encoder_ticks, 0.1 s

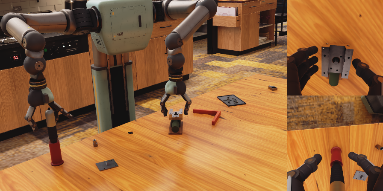R joints 116 74 -124 84 -81 8 -1, 470 -570 141, 0 0 -100, -17 99 0, 55, tips 0 -37 145, 23 102 129, 0 36 147, -23 100 131. L joints 97 8 -115 89 -65 9 43, 510 -1 65, -3 -3 -100, 61 79 -4, 71, tips 0 46 145, 23 -43 146, 0 -43 146, -23 -43 146. Torso joints 700. Base. Camera 1766 -872 660, -82 47 -32, 51 86 -6
3364,2893,638,3006,1121,2135,2034,55,0,-37,145,23,102,129,0,36,147,-23,100,131,3150,2138,745,3058,1308,2148,2542,71,0,46,145,23,-43,146,0,-43,146,-23,-43,146,700,0,0,2048

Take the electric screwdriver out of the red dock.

3364,2893,638,3006,1121,2134,2034,56,0,-38,145,23,103,129,0,36,147,-23,103,129,3152,2140,746,3062,1307,2148,2544,72,0,46,145,23,-43,146,0,-43,146,-23,-43,146,700,0,0,2048
